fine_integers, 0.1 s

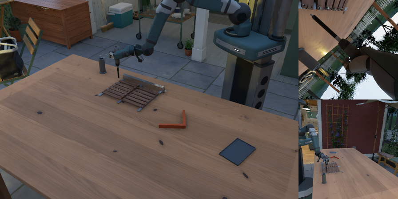R 629 -451 184, 30 -95 -6, 95 30 -7, 0, tips 35 64 102, 20 38 67, 5 36 68. Base. Camera 1239 1015 880, -43 -71 -55, -85 52 -1
62908,-45055,18376,9813,14336,-10106,0,3505,6414,10248,2010,3822,6733,548,3587,6846,0,0,0

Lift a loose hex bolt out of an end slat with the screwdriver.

62901,-45029,18429,9849,14376,-10083,0,3481,6581,10196,2016,4525,5739,560,4391,5755,3,1,4
